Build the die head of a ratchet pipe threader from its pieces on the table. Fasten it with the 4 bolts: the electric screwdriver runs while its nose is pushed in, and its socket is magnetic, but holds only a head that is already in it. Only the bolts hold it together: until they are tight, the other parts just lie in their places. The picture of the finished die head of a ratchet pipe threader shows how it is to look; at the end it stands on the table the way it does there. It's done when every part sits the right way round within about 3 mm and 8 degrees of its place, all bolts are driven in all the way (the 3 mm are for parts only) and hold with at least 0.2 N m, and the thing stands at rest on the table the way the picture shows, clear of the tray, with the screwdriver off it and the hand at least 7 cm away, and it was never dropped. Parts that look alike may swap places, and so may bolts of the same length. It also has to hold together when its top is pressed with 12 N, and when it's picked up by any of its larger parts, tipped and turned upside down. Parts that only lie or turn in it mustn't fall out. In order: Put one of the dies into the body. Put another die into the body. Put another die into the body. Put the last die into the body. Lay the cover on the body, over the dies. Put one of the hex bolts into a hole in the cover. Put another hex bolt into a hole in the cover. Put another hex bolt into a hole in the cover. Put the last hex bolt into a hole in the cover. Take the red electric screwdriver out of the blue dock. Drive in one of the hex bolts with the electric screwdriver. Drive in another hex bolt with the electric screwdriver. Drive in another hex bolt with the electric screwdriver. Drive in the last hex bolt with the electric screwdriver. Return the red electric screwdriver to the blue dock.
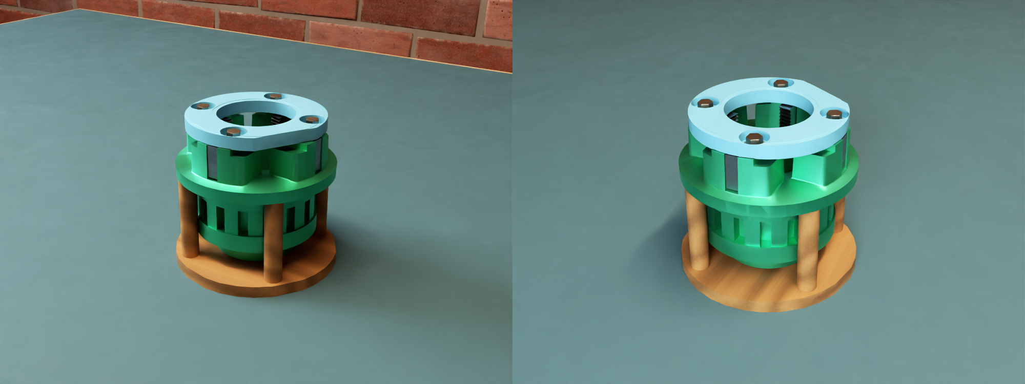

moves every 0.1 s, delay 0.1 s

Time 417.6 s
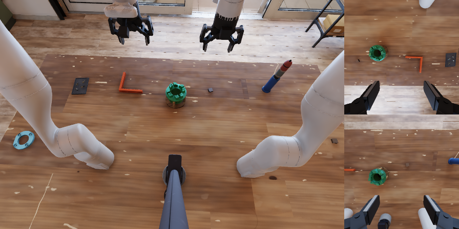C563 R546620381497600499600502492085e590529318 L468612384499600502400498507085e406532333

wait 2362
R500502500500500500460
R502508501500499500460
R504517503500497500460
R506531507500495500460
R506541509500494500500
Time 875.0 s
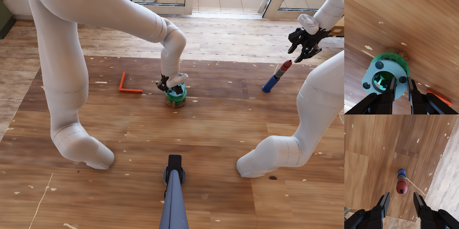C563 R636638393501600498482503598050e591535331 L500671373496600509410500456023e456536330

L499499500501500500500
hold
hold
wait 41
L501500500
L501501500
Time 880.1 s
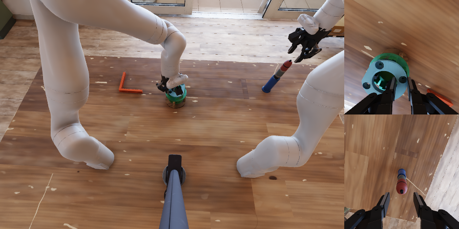C563 R636638393501600498482503598050e591535331 L500672373496599510410501456023e457536329

L500502500
hold
hold
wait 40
L500501500499500500500
hold
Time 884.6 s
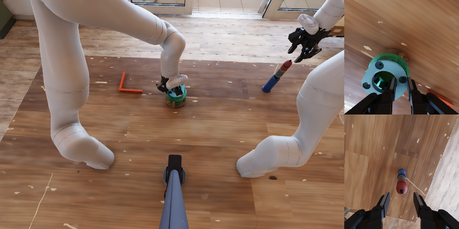C563 R636638393501600498482503598050e591535331 L499672373496599509410501456023e457536330

L500501501498499500500
L500502501498499500500
L500502501498500500500
L500502501498500500500
L500502501498499500500
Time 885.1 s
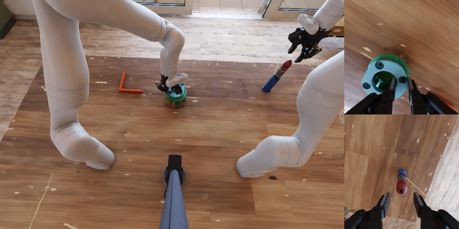C563 R636638393501600498482503598050e591535331 L499673373497600505410499456023e457537333

L500502501498499500500
hold
hold
hold
hold
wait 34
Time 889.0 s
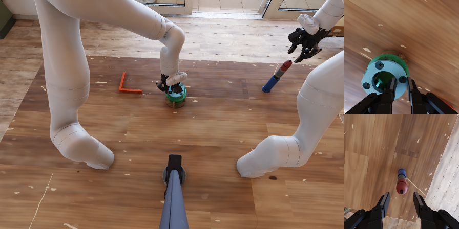C563 R636638393501600498482503598050e591535331 L499673373497600502410498456023e456538334

hold
hold
hold
L500502501500500500514
L500502501500500500508
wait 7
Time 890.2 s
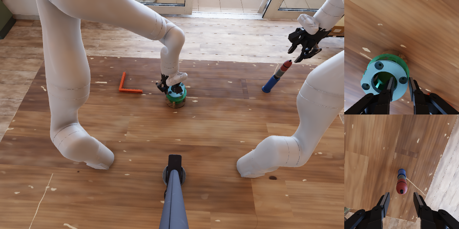C563 R636638393501600498482503598050e591535331 L499674373497600502410498455031e457538335

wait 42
L500499500
L499495500
L499489500500499500529
L497483501500495500500
L492482502500490500500
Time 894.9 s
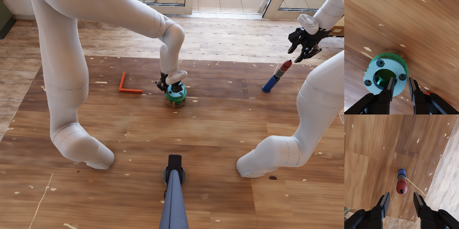C563 R636638393501600498482503598050e591535331 L499670373497600502411498454031e456537334

L484487504500483499500
L477495505500476500500
L472500506500471500500
L471502506500469499500
L469502507500468500500
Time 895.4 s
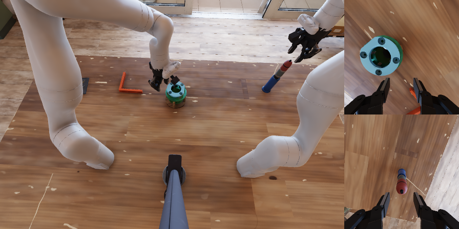C563 R636638393501600498482503598050e591535331 L488666376497600501436499423060e450534329

L470502507500467500500
L471503506500468500500
L471503506500468500500
L471502507500468500500e498498497
L470503509501468499500
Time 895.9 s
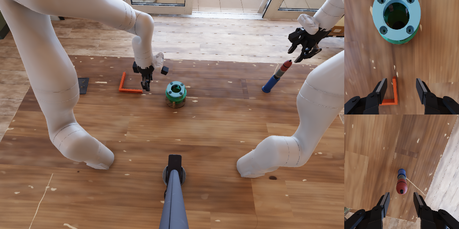C563 R636638393501600498482503598050e591535331 L472667380497600499492499400060e447532328

L471504508501468499500
L470504507500468500500
L470504507500468500500
L470504508500468500500
L470503508500468500500
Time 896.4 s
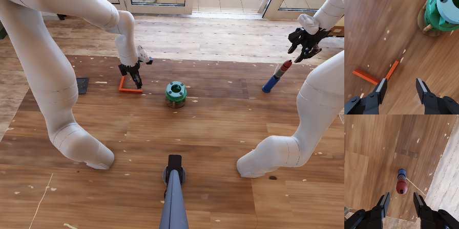C563 R636638393501600498482503598050e591535331 L455669384499600499550499413060e445532329

L470502507500468500500e502502505
L469503507500468500500
L470503507500468500500
L470503507500468500500
L471503507500469500500
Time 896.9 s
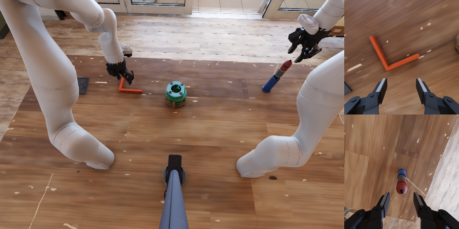C563 R636638393501600498482503598050e591535331 L439671387501600499590499457060e445533332

L470504507500468500500
L470503508500468500500
L470503507500468500500
L471503507500468500500e504508514
L471503507500468500500
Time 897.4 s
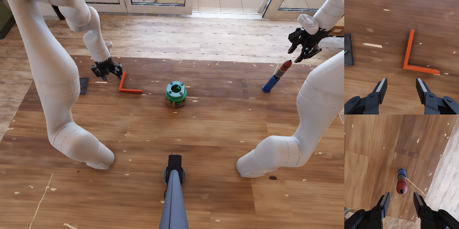C563 R636638393501600498482503598050e591535331 L423673391502600499599498515060e445536339

L471503507500469500500
L470503508500468500500
L470504507500468500500
L471504507500468501500
L471503507500468500500
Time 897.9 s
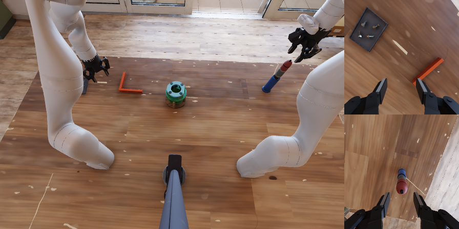C563 R636638393501600498482503598050e591535331 L407674394502600500573498568060e445541348

L471503507500468500500
L470503507500468500500e498515522
L471504506500468500500
L469503507500468500500
L469503508500468500500
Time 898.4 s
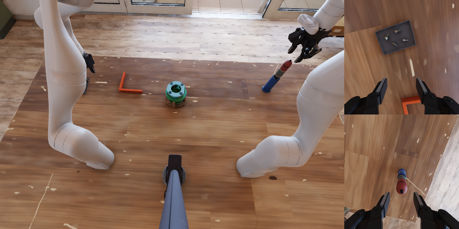C563 R636638393501600498482503598050e591535331 L392676398501600502521498598060e444548359

L470503508500469500500
L471504508500469500500
L473506507500471500500e491521522
L478511505500478500500
L485514504500485500500
